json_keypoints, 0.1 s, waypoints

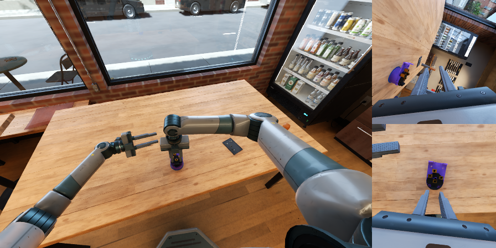R 508 -5 119, -1 0 -100, -2 -100 0, 32. L 633 103 160, 26 -96 -9, 51 6 86, 34. Base. Camera 136 -9 778, 68 -9 -73, -13 -99 0
{"right": {"points": [509.3, -5.0, 239.1, 508.6, 20.7, 119.0, 507.8, -31.6, 119.2]}, "left": {"points": [601.2, 218.1, 169.9, 646.5, 104.4, 183.0, 619.0, 101.1, 136.1]}, "base": [0.0, 0.0, 0.000]}

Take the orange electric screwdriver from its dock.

{"right": {"points": [508.8, -4.7, 238.2, 509.1, 20.8, 118.1, 507.8, -31.5, 118.4]}, "left": {"points": [601.2, 218.9, 178.2, 646.5, 105.1, 190.2, 619.1, 102.3, 143.2]}, "base": [0.1, 0.5, 0.000]}
